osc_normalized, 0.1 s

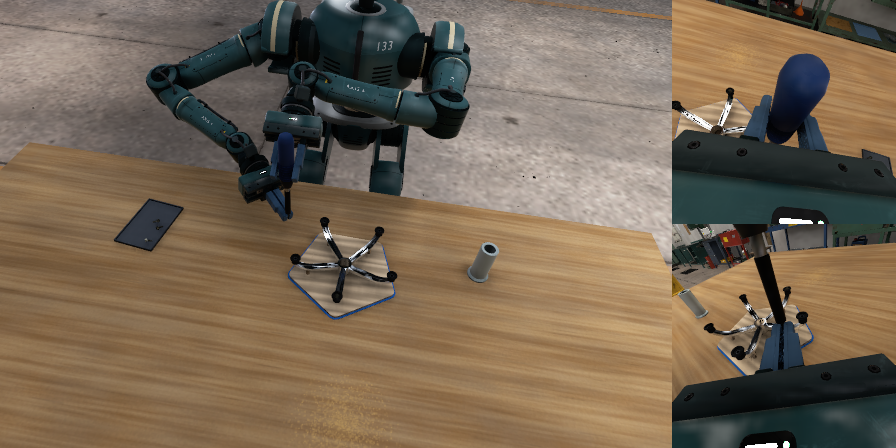R 520 -98 106, 71 67 -22, 69 -73 0, 3. L 544 -92 242, 88 1 -47, 0 -100 -1, 31. Base. Camera 1185 67 808, -68 -5 -73, -15 99 6

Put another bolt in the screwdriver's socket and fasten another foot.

[0.000, 0.000, 0.000, 0.000, 0.000, 0.000, 1.00, 0.000, 0.000, 0.000, 0.000, 0.000, 0.000, 0.99, 0.000, 0.000, 0.000]
